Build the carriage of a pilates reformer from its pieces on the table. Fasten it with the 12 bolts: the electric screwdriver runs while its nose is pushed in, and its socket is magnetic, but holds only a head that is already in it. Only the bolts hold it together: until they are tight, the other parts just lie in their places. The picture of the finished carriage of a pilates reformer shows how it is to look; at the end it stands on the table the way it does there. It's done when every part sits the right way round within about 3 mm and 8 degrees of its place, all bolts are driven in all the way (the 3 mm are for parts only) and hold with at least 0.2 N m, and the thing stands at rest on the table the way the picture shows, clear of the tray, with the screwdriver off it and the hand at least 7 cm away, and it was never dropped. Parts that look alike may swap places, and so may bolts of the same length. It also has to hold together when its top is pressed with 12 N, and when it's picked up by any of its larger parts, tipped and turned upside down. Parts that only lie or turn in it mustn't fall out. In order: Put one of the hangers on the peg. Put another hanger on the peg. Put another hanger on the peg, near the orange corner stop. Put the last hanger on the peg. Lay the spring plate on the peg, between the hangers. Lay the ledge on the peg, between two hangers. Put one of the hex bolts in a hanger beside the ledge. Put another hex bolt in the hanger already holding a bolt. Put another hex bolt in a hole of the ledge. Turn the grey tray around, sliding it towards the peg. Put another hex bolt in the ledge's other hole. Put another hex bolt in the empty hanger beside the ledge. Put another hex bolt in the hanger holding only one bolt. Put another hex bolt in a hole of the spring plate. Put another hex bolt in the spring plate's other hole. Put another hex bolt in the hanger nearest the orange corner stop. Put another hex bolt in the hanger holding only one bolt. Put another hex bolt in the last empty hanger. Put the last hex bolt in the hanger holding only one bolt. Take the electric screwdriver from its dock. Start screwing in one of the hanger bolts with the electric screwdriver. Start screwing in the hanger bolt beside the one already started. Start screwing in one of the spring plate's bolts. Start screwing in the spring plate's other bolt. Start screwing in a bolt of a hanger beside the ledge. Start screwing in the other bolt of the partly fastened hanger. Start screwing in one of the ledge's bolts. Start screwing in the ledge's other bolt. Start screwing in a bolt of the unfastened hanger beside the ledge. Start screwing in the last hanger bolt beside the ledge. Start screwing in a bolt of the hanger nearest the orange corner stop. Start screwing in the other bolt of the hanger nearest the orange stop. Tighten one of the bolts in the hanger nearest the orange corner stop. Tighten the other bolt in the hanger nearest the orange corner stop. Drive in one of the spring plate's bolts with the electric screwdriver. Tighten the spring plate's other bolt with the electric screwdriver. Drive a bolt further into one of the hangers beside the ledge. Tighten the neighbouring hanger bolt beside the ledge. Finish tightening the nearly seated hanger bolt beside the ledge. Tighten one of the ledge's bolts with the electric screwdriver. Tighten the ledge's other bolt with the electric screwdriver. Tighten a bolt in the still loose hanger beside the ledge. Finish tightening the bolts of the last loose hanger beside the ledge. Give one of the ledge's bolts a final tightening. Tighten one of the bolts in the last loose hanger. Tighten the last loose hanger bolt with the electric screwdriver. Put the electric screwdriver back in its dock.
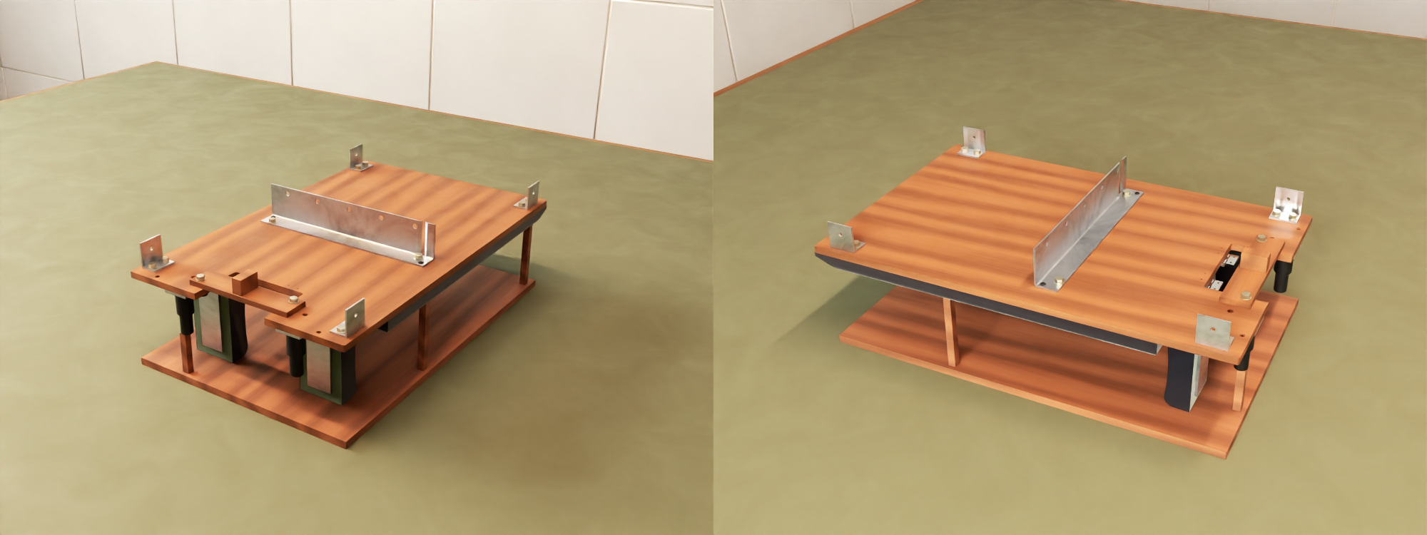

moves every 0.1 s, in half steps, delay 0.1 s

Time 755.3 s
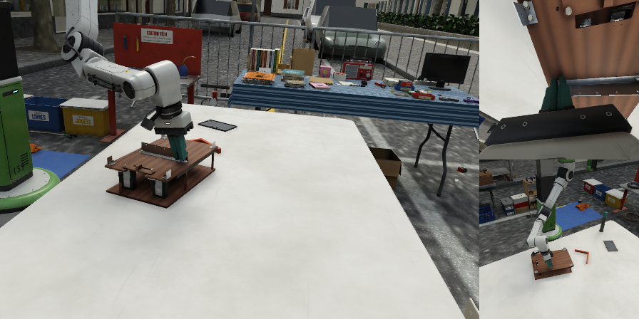C521 R466600511521597511408516537005e386537554

hold
hold
hold
hold
hold
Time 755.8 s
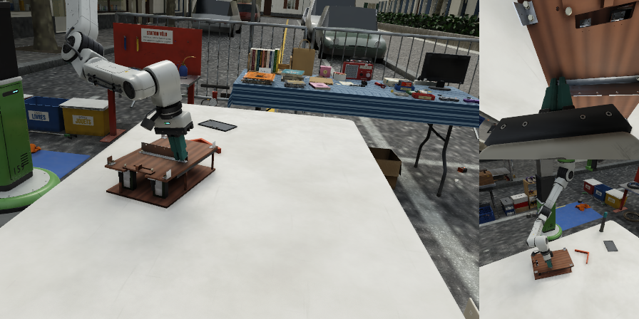C521 R466600511521597511408516537005e386537554

hold
R500500502
hold
R497500504
hold
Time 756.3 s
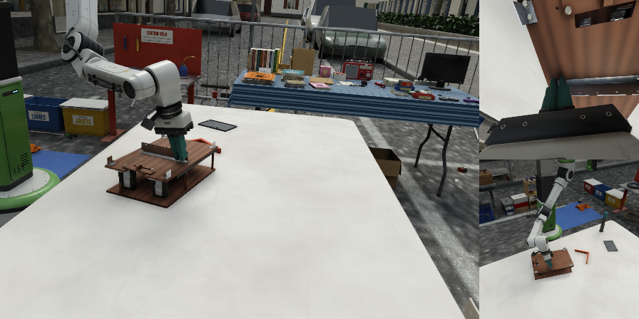C521 R466600511521597511408516537005e386537554

R498502502
hold
hold
R500500498
hold
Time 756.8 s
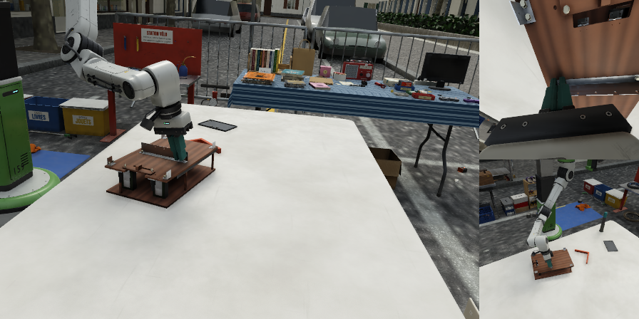C521 R465600512521597511408516537005e385538554

hold
hold
hold
hold
hold
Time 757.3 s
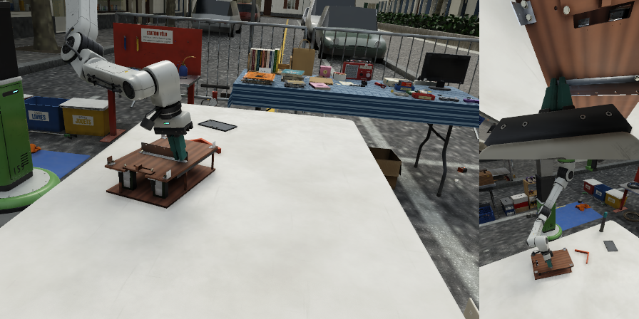C521 R465600511521597511408516537005e386538554

hold
R500502500502500500500
R502502500507500505500
R502502500511500508500
R500502500511500508500
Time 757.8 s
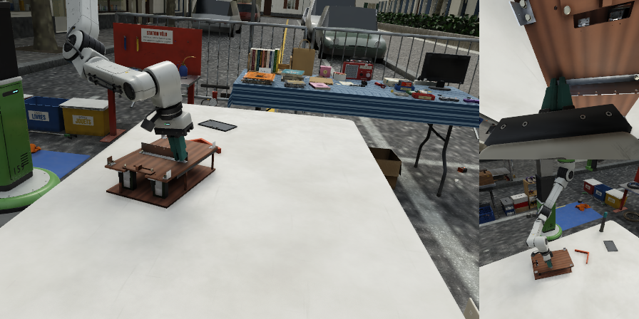C521 R465600511520597513408514537005e387536553

R500504500511500508500
R500504500511500508500
R500502500509500506500
hold
R502502500
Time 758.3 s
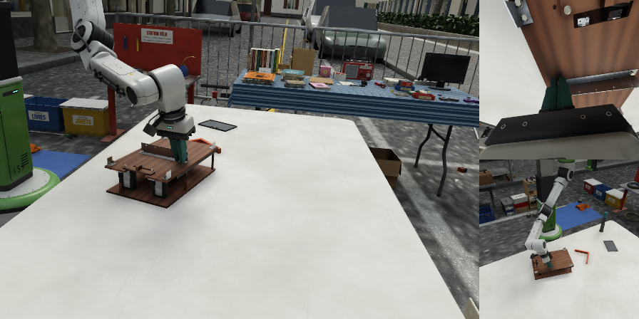C521 R466601511513596524408503538005e395529550

hold
R500500500
hold
hold
hold
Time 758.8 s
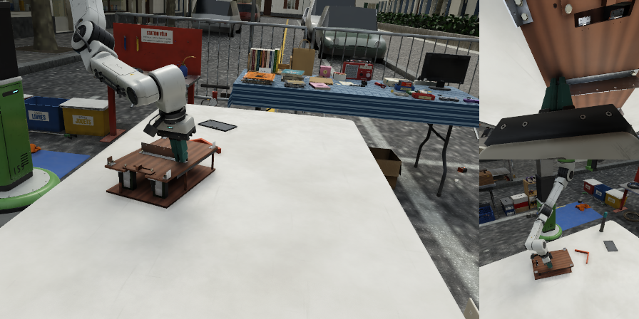C521 R466601511513596524408504538005e395529550

hold
hold
hold
hold
hold
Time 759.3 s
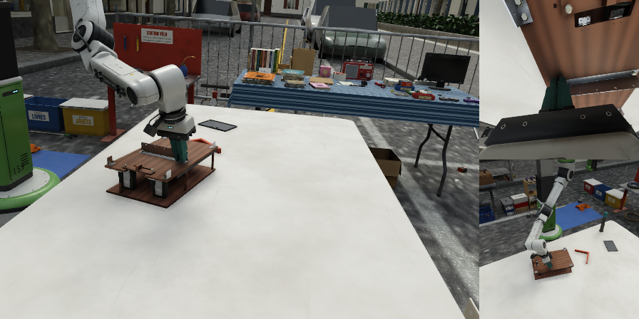C521 R466601511514596524408504538005e395529550

hold
hold
R500498500500500500514
R500498500500500500507
hold
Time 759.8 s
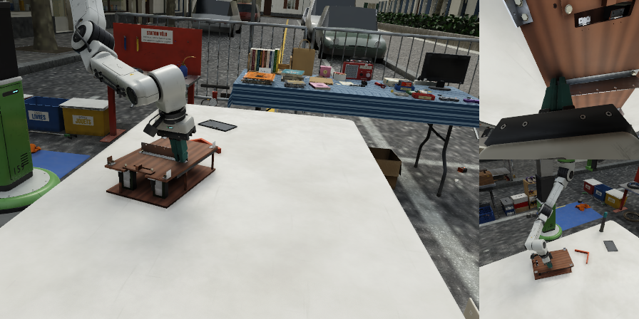C521 R466601511514596524408504538005e395529550

hold
hold
R500496500
R500490500500500500528
R498482500
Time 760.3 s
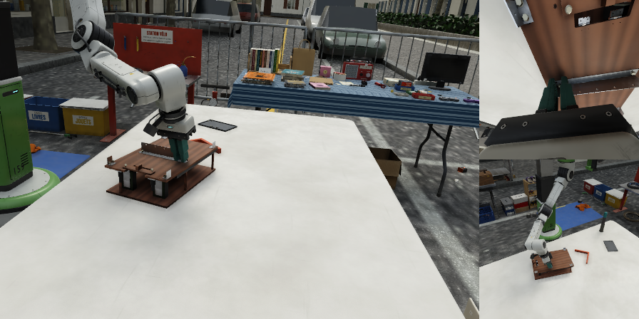C521 R466601511513596524408503538012e395529550

R498474500
R498468500
R498466500
R498470498
R500478498
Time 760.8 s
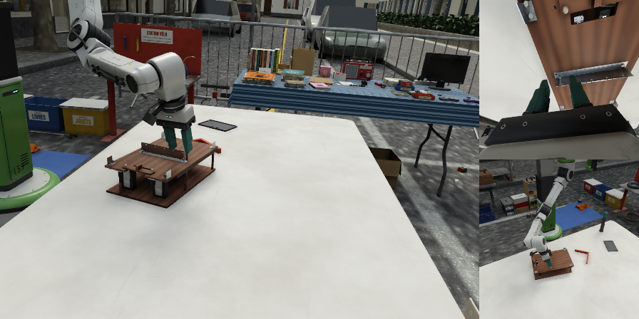C521 R465593511514596524408504538040e393529549

hold
hold
hold
R500498500
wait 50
R500492500500498500500
R500484500498496500503
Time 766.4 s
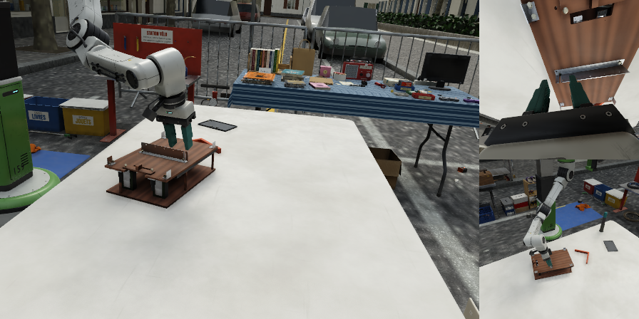C521 R465591511513596524408503538040e393528548

R503480505494490499500
R506484513489480496500
R512494522483468493500
R517502531477458490503
R521504544476450488503
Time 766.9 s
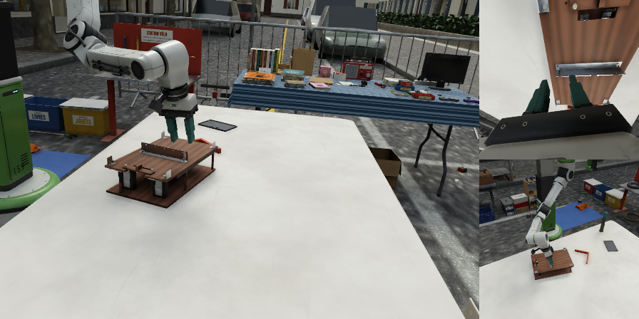C521 R467587513513598518403509523040e390530549

R521504554476446488503
R524512563476446486503
R525520569478446486495
R527522576480446484500
R528518582482446485500
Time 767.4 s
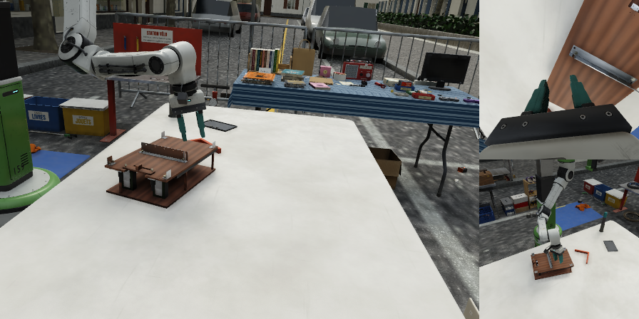C521 R473590527519598504405520477043e383539555

R526512586484448485505e484536534
R525504588485452483500
R523502589487454483500
R521506591489456484500
R519518591491462484500
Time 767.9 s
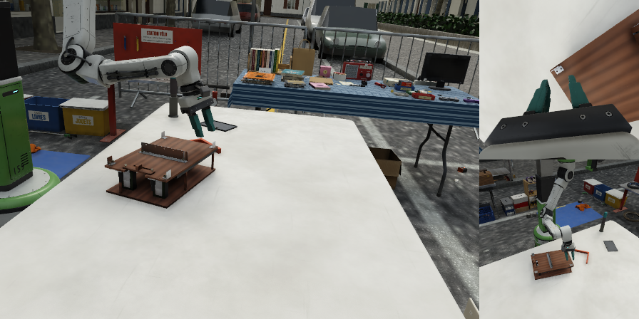C521 R481593552534594501434524429038e379548563

R515530588493466484500
R514542582493468484500
R513548577493470484500
R510546583495470485500
R509536587495470485500
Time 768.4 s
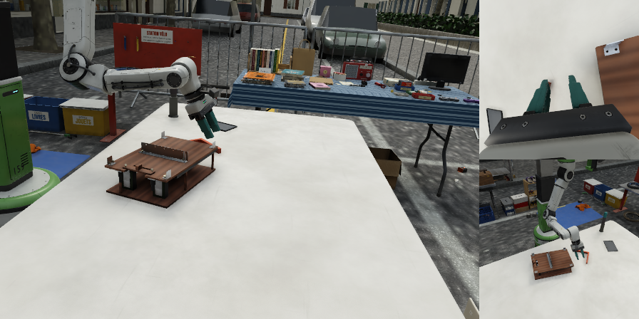C521 R485602575546589506464524410038e375556573

R509522591493470483500
R508510595493468481500
R505504598495470481500
R503506598495470481500
R503512598495472481500
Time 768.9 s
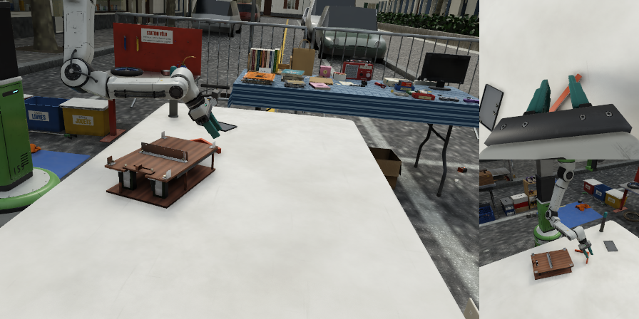C521 R488608600557581516496522403038e371560581

R502516596496474479500e493508519
R497516597496474477500
R494512594498474477500
R494508594498474477500
R494504594498476477500e505502507
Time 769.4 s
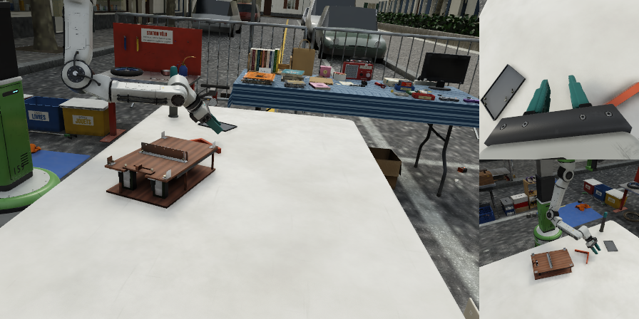C521 R488611626567569528524516404038e370562585

R491498598498476475500
R489494600498478475500
R488496593498480475500
R487496585500482478500
R489498565501486484500
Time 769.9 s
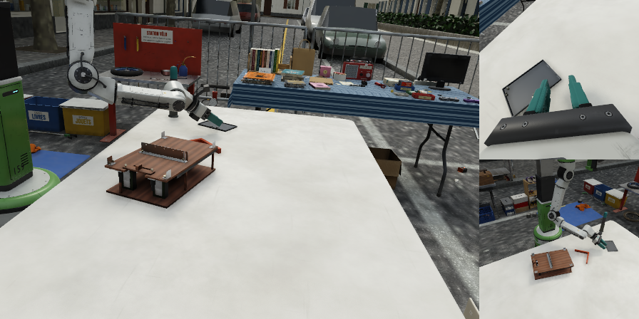C521 R486611652573554541546505411038e372563587

R492498543500490488500
R496498522
hold
R498500500
hold
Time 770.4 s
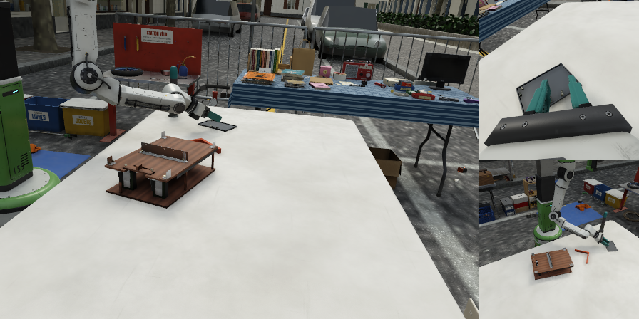C521 R484611663575547547553500415038e375563588

hold
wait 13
R500502500500500500472
R502506500
R502508500
R500508500
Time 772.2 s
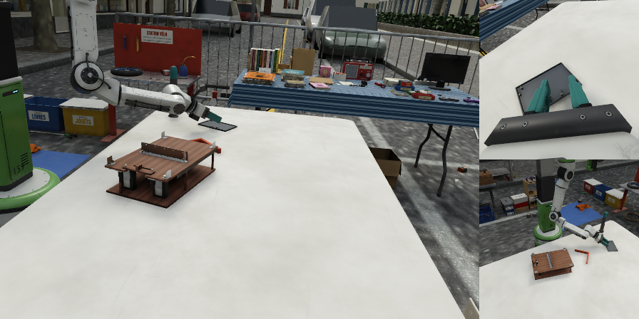C521 R484612663575547547553500415038e375563588

R500508500
R502510500
R502510500
R502510500
R500510502
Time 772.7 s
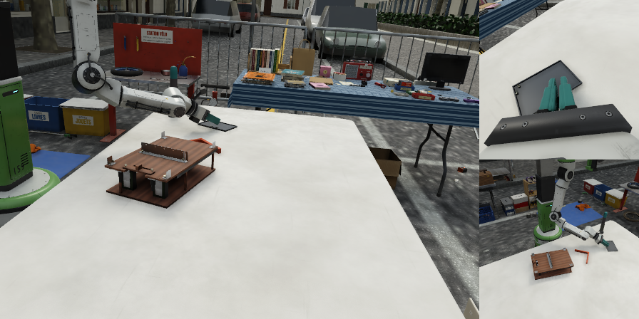C521 R484615663575547547553500415009e376563588

R500510502
R502510502
R502510500
R500510500
R498508500
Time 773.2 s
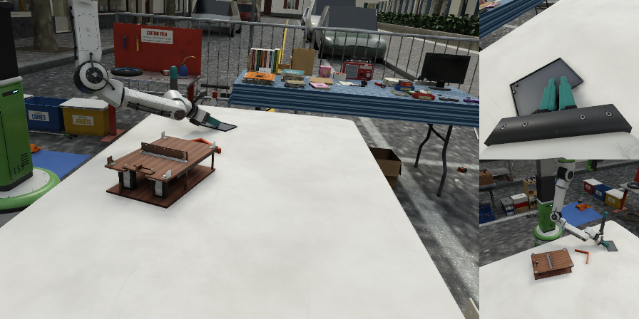C521 R485618663575547547553500415009e378563589

R498504500
R500504500
R500504500
R500500500500500500500
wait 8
R498498500
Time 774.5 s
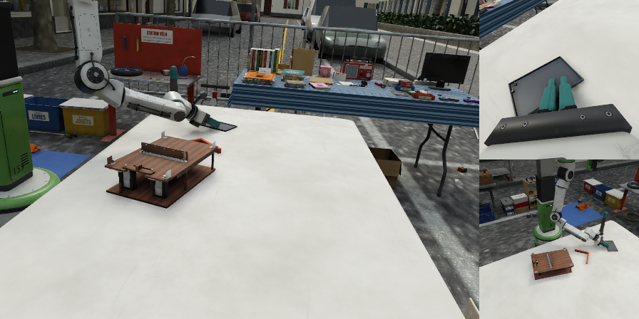C521 R485619663575547547553500415009e379562588

hold
R498496500500500500491
hold
R500498500
hold
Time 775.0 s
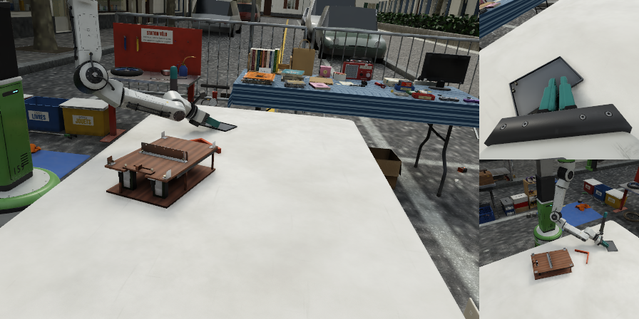C521 R484618663575547547553500415009e378563588

hold
hold
hold
R500500500500500500500
hold
hold
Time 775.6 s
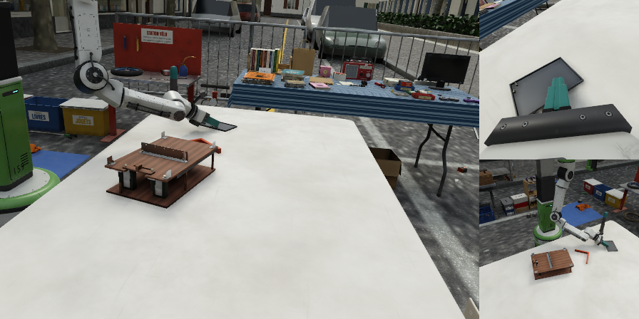C521 R485618663575546547553500415000e378563588

hold
hold
hold
hold
hold
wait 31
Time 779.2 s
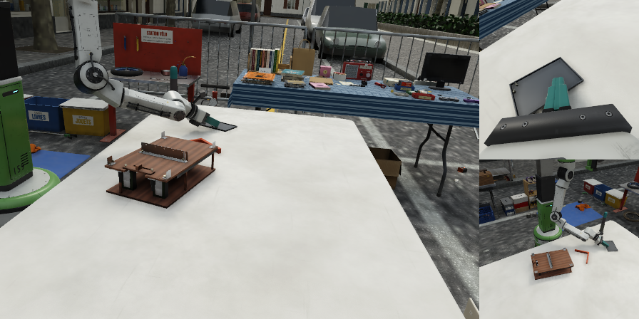C521 R485618663575547547553500415000e378563588

hold
hold
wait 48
R500498500500500500520
R500494500
R500488500
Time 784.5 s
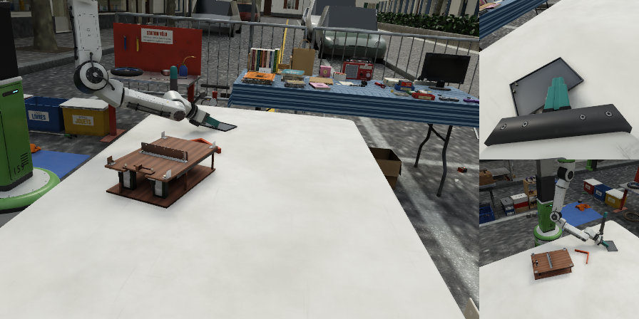C521 R485618663575547547553500415000e378563588

R500480500498498502500
R500474500495496507532
R500472502489492514500
R499476504484486524500
R499484506476480532500
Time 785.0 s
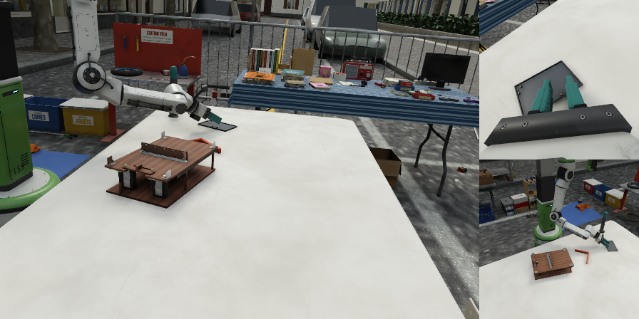C521 R485613663571553547556500417033e377563589

R497490506471478538500
R497498504469478537500
R496504501470480535500
R498508500468482533500
R500510500464480532500
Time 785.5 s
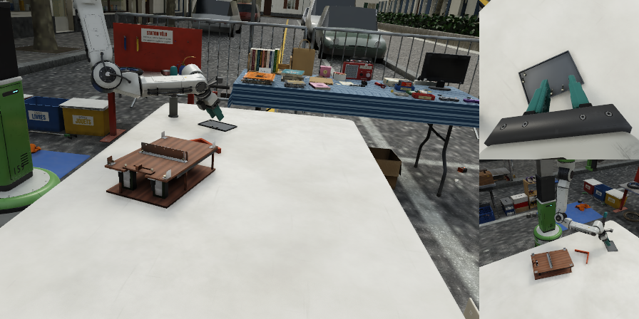C521 R484611664543580542569501428038e392561594

R502512502460480532500
R502508502458480529500
R502504500463482526500
R504498501472486520500
R504496501482490511500
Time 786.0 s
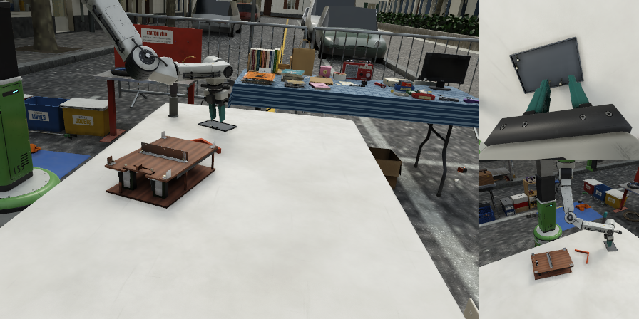C521 R485613665511598515581500442038e422547598

R500498500491496505500
hold
hold
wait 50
R500500500500500500479
R500506500
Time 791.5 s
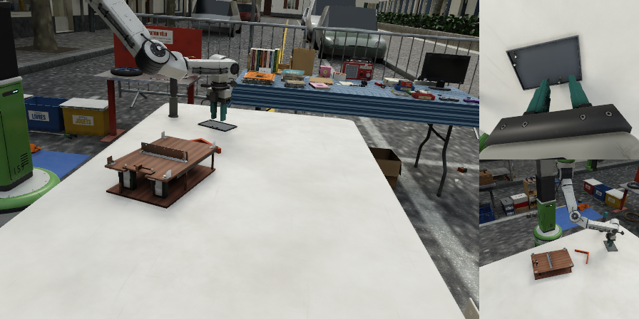C521 R485613665503600504584500446038e428544601

R500512500500498500500
R498518500
R498522500500498500500
R498524500
R498522500
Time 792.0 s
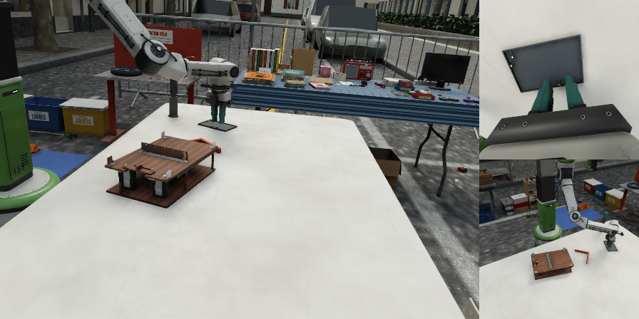C521 R485617665503600504585500447023e427544602

R498514500
R500506500
R500502500
hold
hold
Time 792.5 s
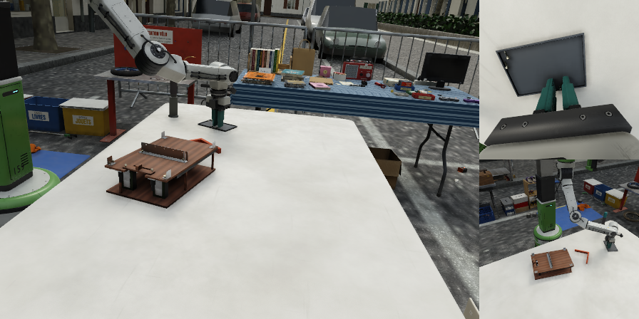C521 R485620665503600504585500447017e427545603

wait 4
R500502500
R500504500
R500506500
R500504500
R500504500
R500504500
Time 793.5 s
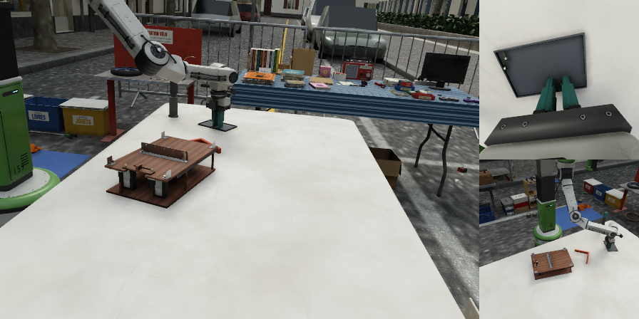C521 R485621665503600504585500447017e427545603

hold
R498502502
R498504502
R500500500
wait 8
R498498500
R498498500500498500490
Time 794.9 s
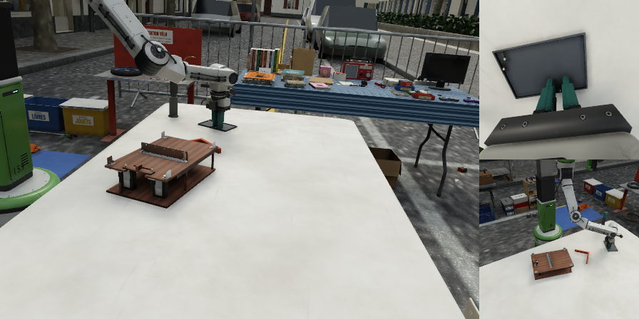C521 R485622665503600504585500447017e427545604

hold
R500498500
hold
hold
R500498500500500500497
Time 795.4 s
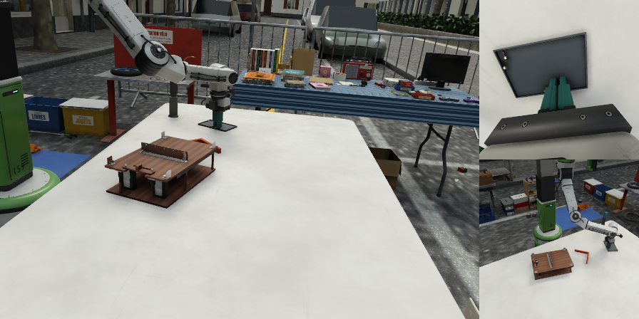C521 R484622665503600504585500448006e427545604

hold
hold
R500500500500500500505
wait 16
R502498502
R506498503
R509498506
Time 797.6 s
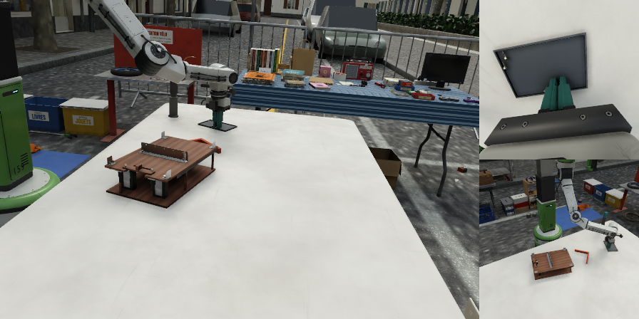C521 R485622665503600504585500448006e427545604

R512498510
R514498513
R516498513
R516500511
R512500510
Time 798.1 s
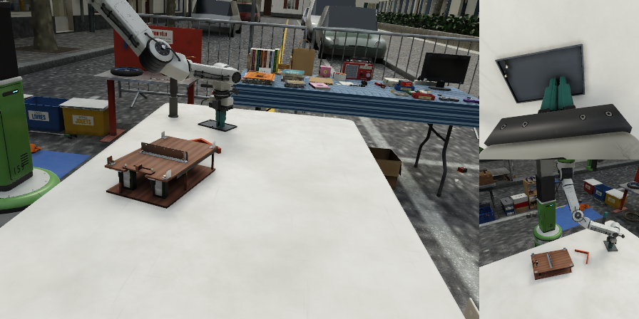C521 R488622667502600504585500448006e430543607

R507500505
R504500503
R502500500
hold
hold
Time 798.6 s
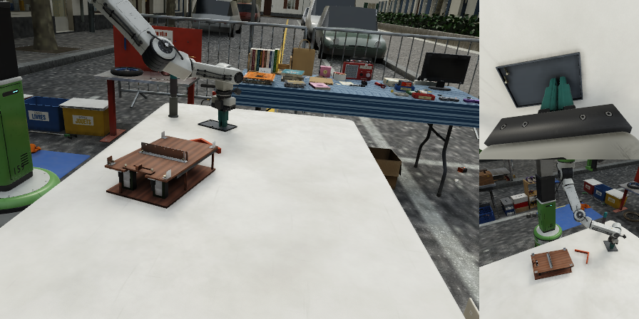C521 R490622669503600504585500448006e432542610

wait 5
R500500500500500500514
R500500500500500500509
hold
hold
hold
R500496500
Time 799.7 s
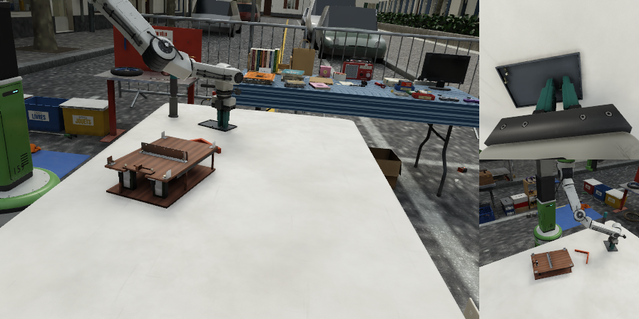C521 R490622669503600504585500448015e432542610

R500492500
R498488500
R498484500
R500484500
R502486500500502500505
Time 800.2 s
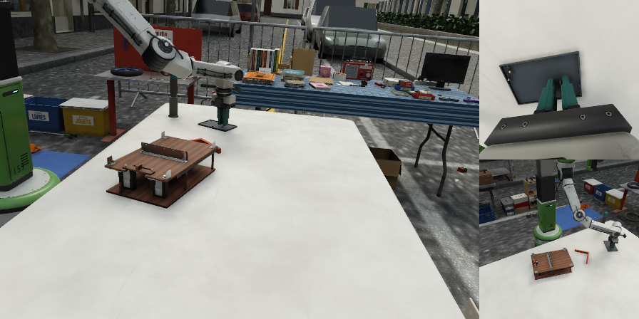C521 R490619669503600504585500448015e432541609

R500490502
hold
hold
R500500500500498500497
hold
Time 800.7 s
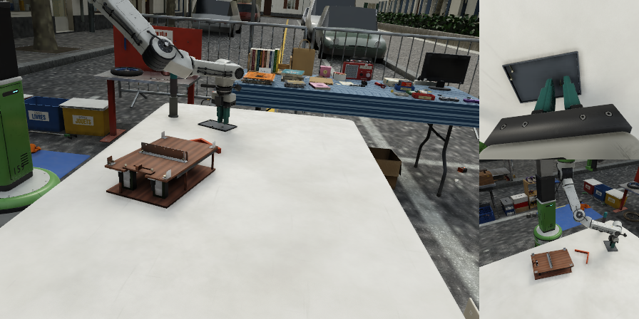C521 R490618669503600504585500447020e432541608

R500500500500500500500
hold
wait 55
R498498500500500500517
R492498501
R484496499
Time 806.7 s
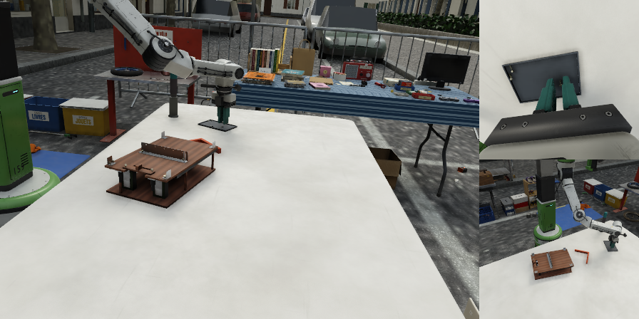C521 R490618669503600504585500448017e432541608

R474494498
R468494498500502500500
R464494500
R467494500500502500500
R474494499
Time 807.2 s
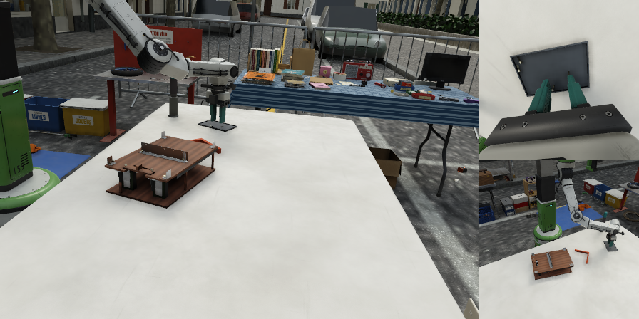C521 R484617669503600504585500447034e428544604

R482496499
R492498499
hold
hold
hold
hold
